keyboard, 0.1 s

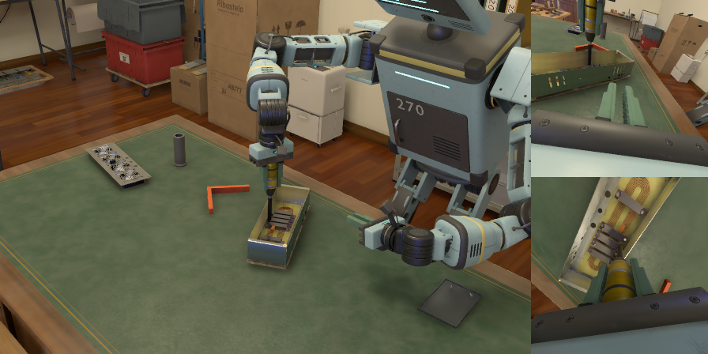R 30 776 1375, 1 100 -2, -87 0 -50, 32. L 244 803 1246, -56 18 81, 82 0 57, 12. Base. Camera 918, 1 48 88, 100 -2 0

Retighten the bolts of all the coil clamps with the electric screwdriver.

R> x32
